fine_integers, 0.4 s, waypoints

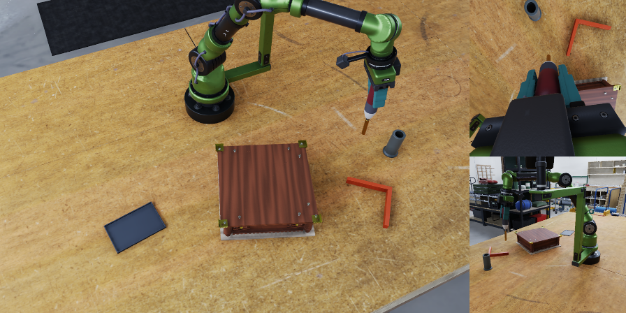R 393 318 286, 9 17 -98, 94 -33 3, 35. Camera 943 -341 1097, -53 24 -81, 41 91 1
39323,31821,28645,-24745,-17705,-2697,3454

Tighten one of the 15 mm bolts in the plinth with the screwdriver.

37864,18006,28729,-26436,-15551,-2047,2452
